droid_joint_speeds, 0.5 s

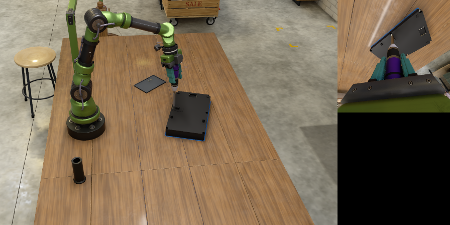R joints 2 11 18 103 -38 72 48, 407 53 970, 18 -17 -97, 71 71 0, 39. Camera 143 -1389 1902, 13 78 -61, 99 -14 3

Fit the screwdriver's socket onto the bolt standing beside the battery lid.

[0.02, 0.03, -0.01, -0.01, 0.03, 0.01, -0.05, 0.69]
